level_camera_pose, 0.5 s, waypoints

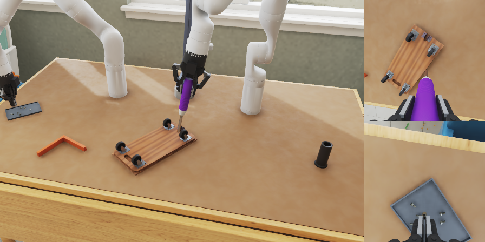R -758 804 1295, 2 100 0, 7 0 100, 2. L 21 587 1032, -21 98 -3, 96 19 -22, 36. Camera 868, 0 57 82, 100 0 0
R310701574502600500507500600002 L505647508479598497596519478036

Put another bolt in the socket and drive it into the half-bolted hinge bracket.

R334699564515599502458504591000 L498654515453588493587545477027
